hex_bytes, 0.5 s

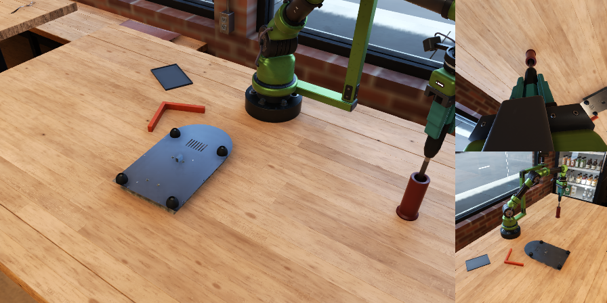R 402 481 659, 0 100 0, -89 0 -45, 28. Camera 720, 0 63 77, 100 0 0

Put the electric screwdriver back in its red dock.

7FD7F6B0E800800800FF0
